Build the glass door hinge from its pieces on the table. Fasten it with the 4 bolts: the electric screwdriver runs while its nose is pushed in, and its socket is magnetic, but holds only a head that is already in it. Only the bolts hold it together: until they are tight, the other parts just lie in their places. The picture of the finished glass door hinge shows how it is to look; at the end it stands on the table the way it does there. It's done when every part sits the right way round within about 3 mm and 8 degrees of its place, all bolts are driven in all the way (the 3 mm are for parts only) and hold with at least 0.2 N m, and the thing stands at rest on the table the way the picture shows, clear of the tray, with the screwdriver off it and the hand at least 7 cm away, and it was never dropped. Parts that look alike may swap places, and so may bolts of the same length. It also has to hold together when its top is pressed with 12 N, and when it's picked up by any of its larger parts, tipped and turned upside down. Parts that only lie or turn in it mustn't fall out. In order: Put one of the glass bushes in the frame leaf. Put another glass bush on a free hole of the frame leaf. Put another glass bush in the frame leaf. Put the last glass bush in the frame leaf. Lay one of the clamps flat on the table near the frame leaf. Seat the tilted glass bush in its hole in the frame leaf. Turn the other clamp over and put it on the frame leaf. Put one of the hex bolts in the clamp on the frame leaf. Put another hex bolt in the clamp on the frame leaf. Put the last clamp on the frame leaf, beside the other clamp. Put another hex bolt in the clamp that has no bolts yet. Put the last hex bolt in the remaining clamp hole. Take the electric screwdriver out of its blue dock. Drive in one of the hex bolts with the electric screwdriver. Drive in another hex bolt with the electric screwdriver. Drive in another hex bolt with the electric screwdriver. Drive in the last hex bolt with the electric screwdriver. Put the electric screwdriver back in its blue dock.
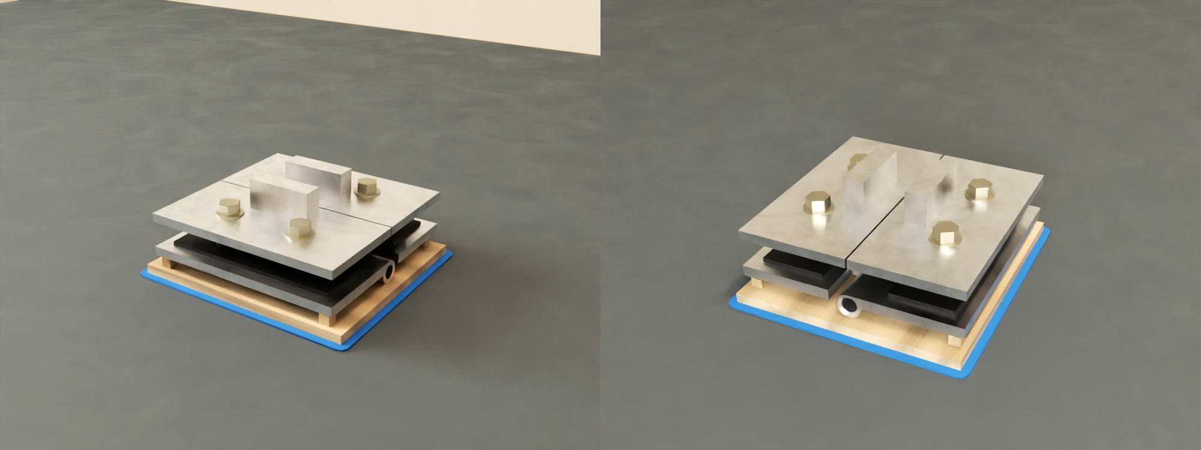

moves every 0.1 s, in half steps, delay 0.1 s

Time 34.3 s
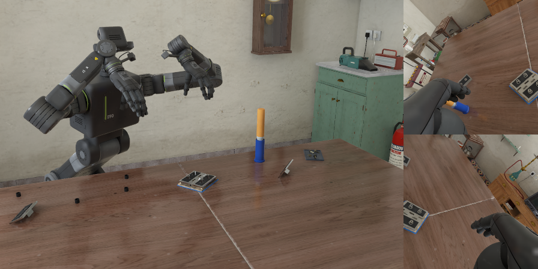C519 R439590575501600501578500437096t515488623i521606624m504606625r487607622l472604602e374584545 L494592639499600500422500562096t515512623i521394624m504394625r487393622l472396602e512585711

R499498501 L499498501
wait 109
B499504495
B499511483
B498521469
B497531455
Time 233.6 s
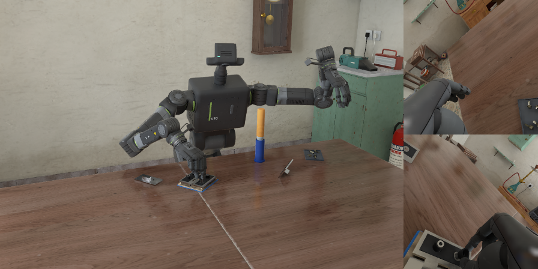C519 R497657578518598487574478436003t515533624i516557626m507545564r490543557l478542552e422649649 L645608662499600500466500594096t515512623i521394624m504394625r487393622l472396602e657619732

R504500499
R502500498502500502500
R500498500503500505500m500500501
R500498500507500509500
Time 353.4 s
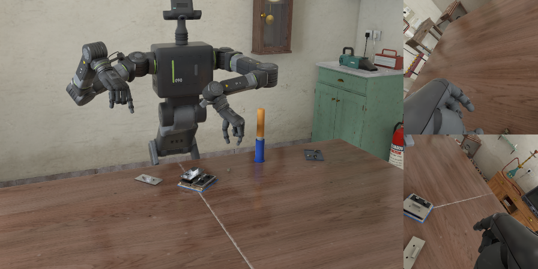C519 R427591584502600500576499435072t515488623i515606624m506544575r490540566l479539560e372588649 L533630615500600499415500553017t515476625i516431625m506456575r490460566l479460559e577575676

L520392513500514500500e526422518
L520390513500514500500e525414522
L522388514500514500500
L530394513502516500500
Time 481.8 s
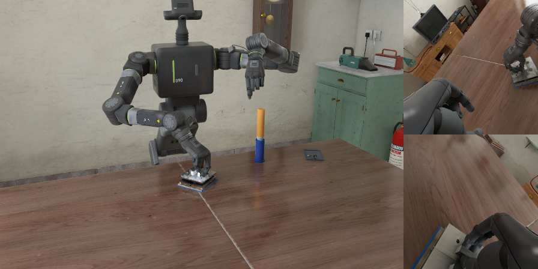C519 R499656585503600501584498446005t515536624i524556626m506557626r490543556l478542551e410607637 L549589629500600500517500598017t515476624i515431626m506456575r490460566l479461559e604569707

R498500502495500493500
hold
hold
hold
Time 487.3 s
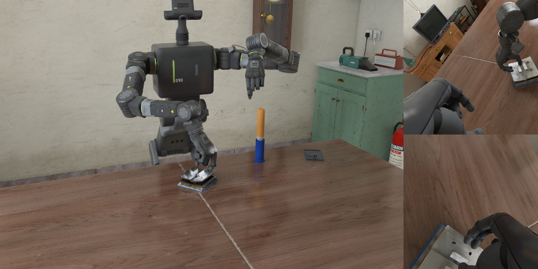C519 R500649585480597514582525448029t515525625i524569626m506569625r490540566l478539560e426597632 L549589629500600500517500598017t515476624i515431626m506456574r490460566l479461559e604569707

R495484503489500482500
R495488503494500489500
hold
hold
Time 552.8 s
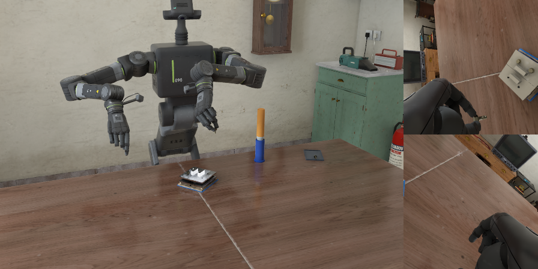C519 R427631585502600501533500406030t516516624i515578625m506544574r490540566l478539559e361586661 L511614593555583489550478584000t515464624i516442625m506456569r490458560l478460555e558578667

L483576491498498498500t500496499
L481578493498498498500
L481580493501500496500
L479578495
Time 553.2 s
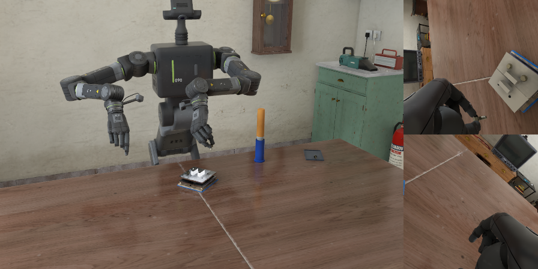C519 R427631585502600500533500406030t516516624i515578625m506544574r490540566l478539559e361586661 L507632590557581489549477584000t515464624i516442625m506456569r490458560l478460555e551587666

L483570495t501497499
L488560496498500500500
L492548497
L496538499e484512500
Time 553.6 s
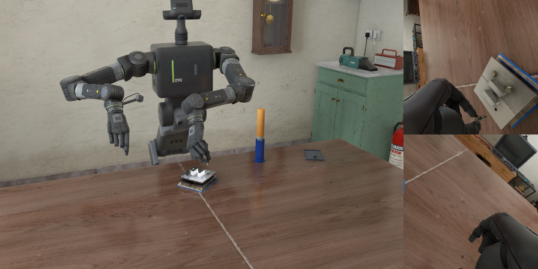C519 R427631585502600501533500406030t516516624i515578625m506544574r490540566l478539559e361586661 L504644589558581489549476584000t515464624i516442625m506456569r490458560l478460555e546593667

L500524500
L502514500
hold
hold
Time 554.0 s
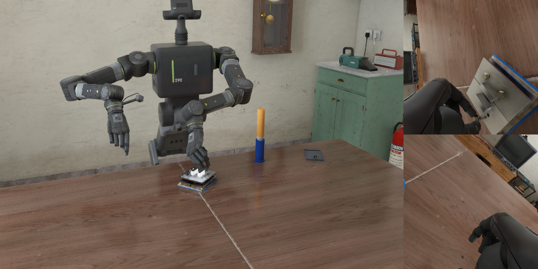C519 R427631585502600501533500406030t516516624i515578625m506544574r490540566l478539559e361586661 L503650588558581489549476584000t515464624i516442625m506456569r490458560l478460555e545595667

hold
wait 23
Lt500496499
hold
hold
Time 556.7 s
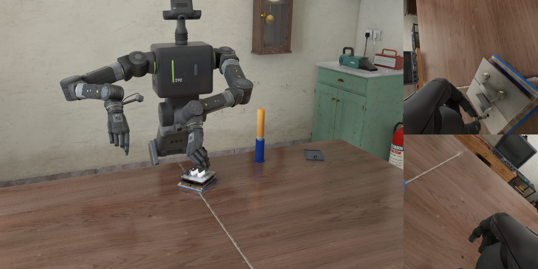C519 R427631585502600501533500406030t516516624i515578625m506544574r490540566l478539559e361586661 L503650588558581489549477584000t515464624i516442625m506456569r490458560l478460555e545595667

hold
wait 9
L502500502498500498500
L502504502499500496500
L502508500499502494500
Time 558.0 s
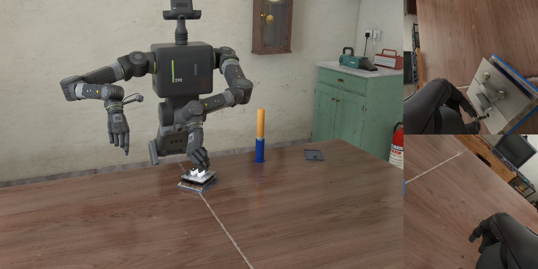C519 R427631585502600501533500406030t516516624i515578625m506544574r490540566l478539559e361586661 L503650588559580489549477584000t515464624i516442625m506456569r490458560l478460555e544595667

L502508498497502493500
L500506500
L500504502
hold
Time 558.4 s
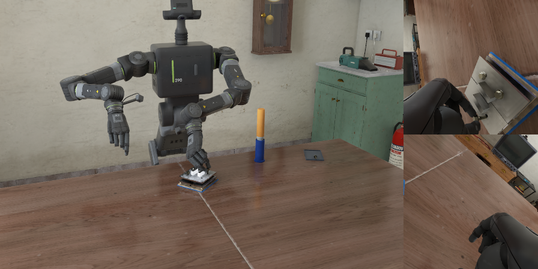C519 R427631585502600501533500406030t516516624i515578625m506544574r490540566l478539559e361586661 L504652588561578487548476584000t515464624i516442625m506456569r490458560l478460555e543596667

L500500500
Lt501497499
L500500500
L500500500
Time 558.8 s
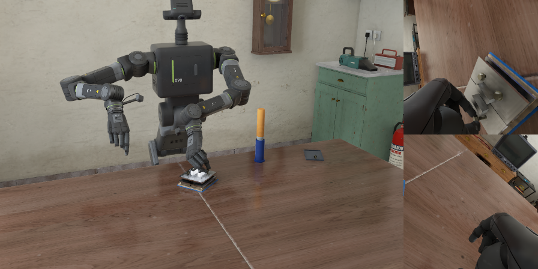C519 R427631585502600501533500406030t516516624i515578625m506544574r490540566l478539559e361586661 L503652588561578487548476584000t515464624i516442625m506456569r490458560l478460555e543596667

L500498502496500501500
L501496504491500505500
L503496507486500510500
L505496509482500511500
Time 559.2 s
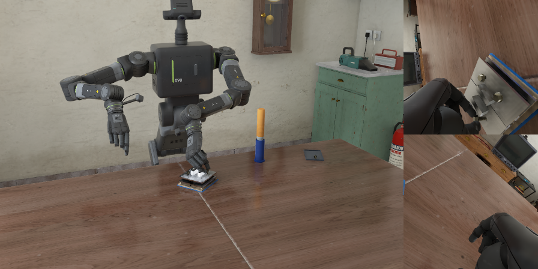C519 R427631585503600501533500406030t516516624i515578625m506544574r490540566l478539559e361586661 L503652588559579484549480585000t515464624i516442625m506456569r490458560l478460555e545597668

L506498511480500511500
L505500509487500508500
hold
hold
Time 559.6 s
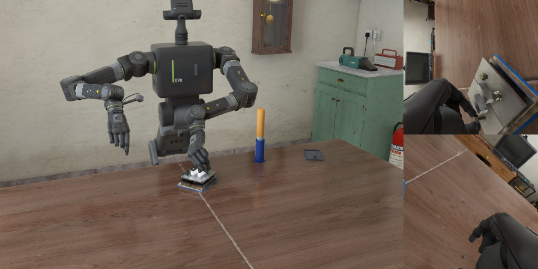C519 R427631585502600500533500406030t516516624i515578625m506544574r490540566l478539559e361586661 L504653589554580476550492586000t515464624i516442625m506456569r490458560l478460555e551600670

hold
hold
L502496502498500500500
L502498502496500501500
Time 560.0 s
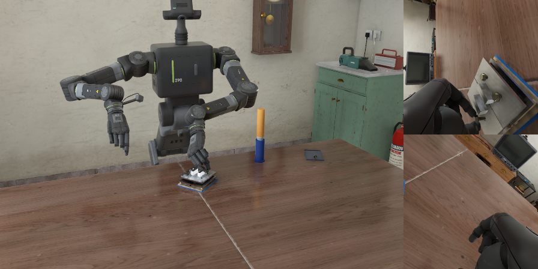C519 R427631585503600501533500406030t516516624i515578625m506544574r490540566l478539559e361586661 L504653589554581476550493586000t515464624i516442625m506456569r490458560l478460555e551600670

L504502503495500503500
L504504503495500503500
L503502505493500503500
L501502504493500503500
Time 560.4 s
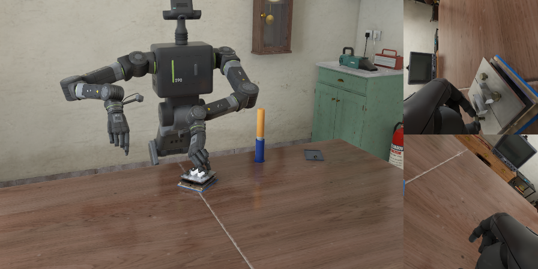C519 R427631585502600501533500406030t516516624i515578625m506544574r490540566l478539559e361586661 L504653588553581473550496587000t515464624i516442625m506456569r490458560l478460555e552601671

L501502504493500503500
hold
Li500502500
Lt500499500i500501500
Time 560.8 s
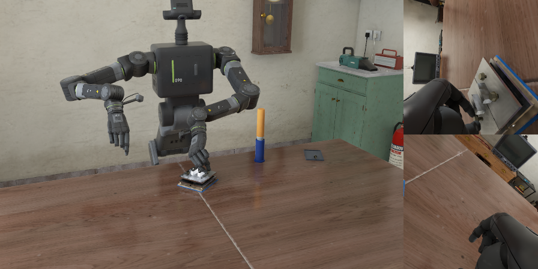C519 R427631585502600501533500406030t516516624i515578625m506544574r490540566l478539559e361586661 L504654589551581470550500587000t515464624i516442625m506456569r490458560l478460555e553602672

L502498502t500501500i500499500
Lt500502500i500499500
Li500498500
Lt500501500
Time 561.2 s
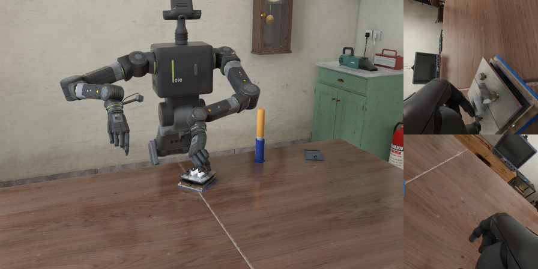C519 R427631585502600501533500406030t516516624i515578625m506544574r490540566l478539559e361586661 L504654589551581470550500587001t515465624i516441625m506456568r490458560l478460555e553602672

Lt500501500m500500501r500500501l500500501
Lt500502500m500500502r500501503l500500502
Li499499500m500501504r500502503l501501503
Li499499500r500501503
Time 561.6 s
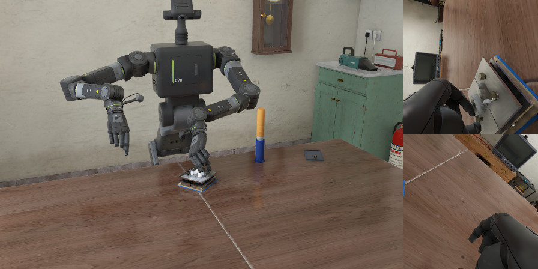C519 R427631585502600501533500406030t516516624i515578625m506544574r490540566l478539559e361586661 L504654589551581470550500587004t515467624i516440625m506456570r490459562l478460556e553602672

Lm500500502r500500502l500501502
L502496502i500499500m500500502r500500502l500500502
L502492502
L502486502
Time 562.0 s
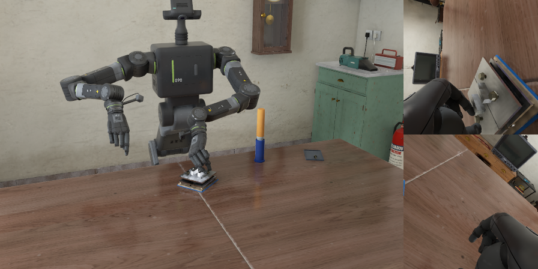C519 R427631585502600501533500406030t516516624i515578625m506544574r490540566l478539559e361586661 L504654589551581470550500587005t515468624i515439625m506457573r490460565l479461559e553602672

L502482502
L502474502
L502466502t500502500i499499500
L502462502e505478491
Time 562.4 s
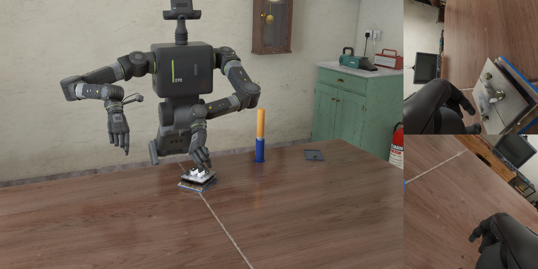C519 R427631585502600501533500406030t516516624i515578625m506544574r490540566l478539559e361586661 L504650589551580470550500587005t515468624i516438625m506457574r490460566l479461560e554601672

L502466502i500499500
L504474501
L502482500
hold
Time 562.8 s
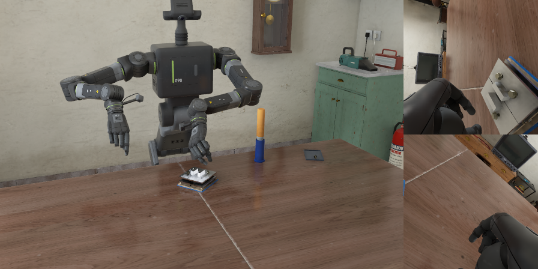C519 R427631585502600501533500406030t516516624i515578625m506544574r490540566l478539559e361587661 L504644589551581470550500587007t515469624i516437625m506457574r490460566l479461560e556597671

L500494502
hold
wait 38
L505490505500498500500
L511478508500496502500
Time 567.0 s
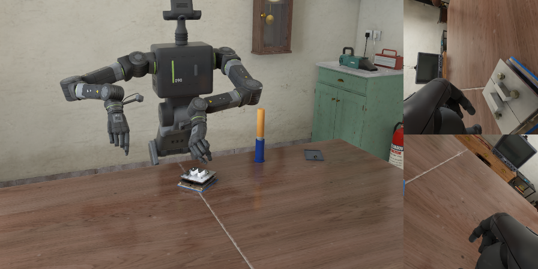C519 R427631585502600501533500406030t516516624i515578625m506544574r490540566l478539559e361587661 L505643589552581471550500587007t515469624i516437625m506457574r490460566l479461560e556597670

L519456511502492502500
L528440514503488505500
L536418516503484505500
L542406517503482505500e527454498
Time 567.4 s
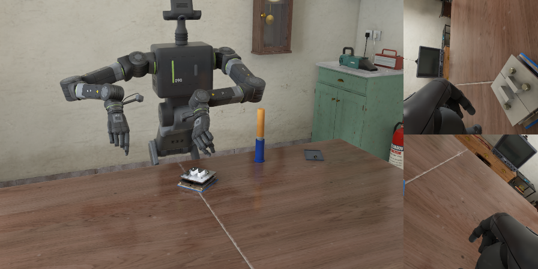C519 R427631585503600501533500406030t516516624i515578625m506544574r490540566l478539559e361587661 L508634591551582475544500590007t515469624i516437625m506457574r490460566l479461560e559594671

L546402517501480506500
L548408519501478506500
L555422527503476507500
L562434532505472509500
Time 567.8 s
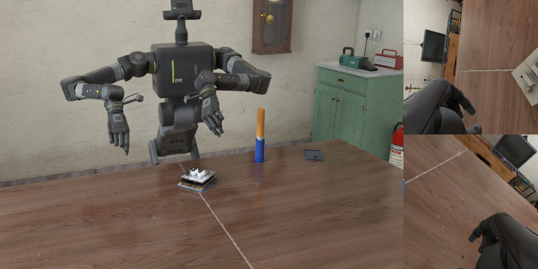C519 R427631585502600501533500406030t516516624i515578625m506544574r490540566l478539559e360586661 L519614595551585484529501596007t515469624i516437625m506457574r490460566l479461560e566584671

L575456538504466511500e540480518
L589474542502460512500
L597492543500458512500
L600502546500456514500
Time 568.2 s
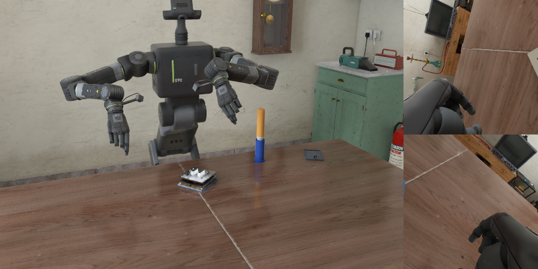C519 R427631585502600501533500406030t516516624i515578625m506544574r490540566l478539559e361586661 L536608603545589498503501600007t515469624i516437625m506457574r490460566l479461560e576582677

L602498548500456514500e554506543
L602492550500456514500
L600490550498456514500
L598498549496456514500
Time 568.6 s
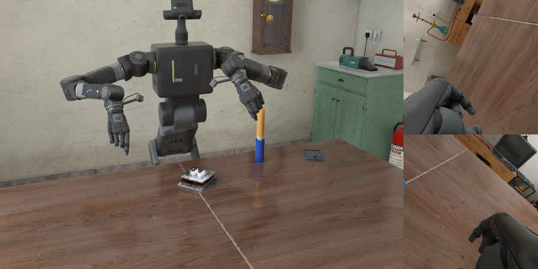C519 R427631585503600500533500406030t516516624i515578625m506544574r490540566l478539559e360586661 L554608612535593509475500597007t515469624i516437625m506457574r490460566l479461560e585583684

L598498545496456514500
L603496540494456513500e543500549
L603494542492454513500
L600496546492454511500
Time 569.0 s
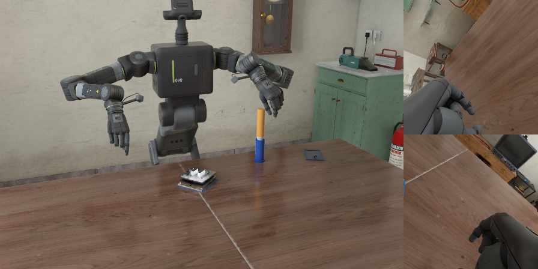C519 R427631585502600501533500406030t516516624i515578625m506544574r490540566l478539559e360587661 L576607622520597514443500582007t515469624i516437625m506457574r490460566l479461560e596585697

L600496548492456511500
L602496546490456511500
L602498546489458508500
L596500547489458506500e528494557
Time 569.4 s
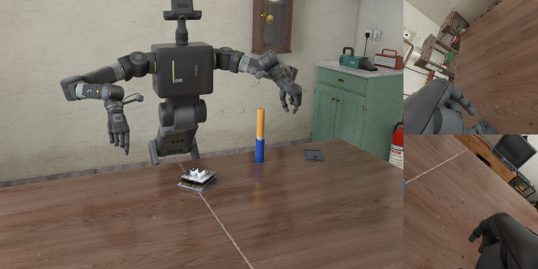C519 R427631585502600500533500406030t516516624i515578625m506544574r490540566l478539559e360587661 L597607631509599512420500560007t515469624i516437625m506457574r490460566l479461560e603586709

L585512541489462506500
L569526535491468505500
L554546529493476503500
L539560524494482501500
